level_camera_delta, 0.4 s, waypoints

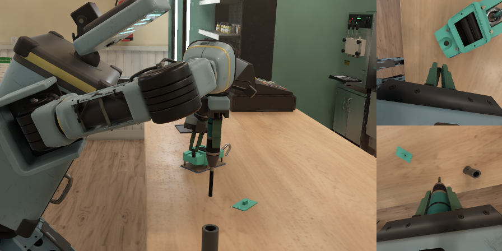R 75 316 1047, 0 100 0, 9 0 -100, 36. L 31 475 1479, -22 97 8, 97 22 0, 12. Base. Camera 578, 1 26 97, 100 -2 0

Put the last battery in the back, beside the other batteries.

R500499500500500500464 L507490585521431502495 B500500500
